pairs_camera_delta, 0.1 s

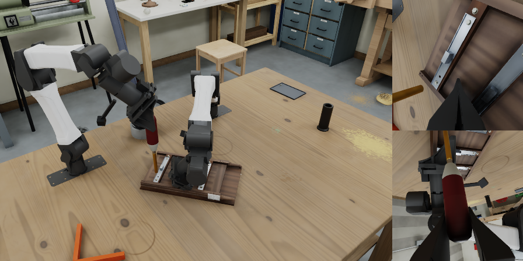R -131 -15 963, 71 51 49, -15 -57 81, 35. L -87 146 1100, -57 60 56, 82 41 40, 0. Camera 782, -2 -82 -58

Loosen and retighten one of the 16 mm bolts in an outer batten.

R: position x=+0 y=+0 z=+0 grip=-5 | L: position x=+0 y=+0 z=+0 rotation rx=-0.1 ry=+0.0 rz=+0.0
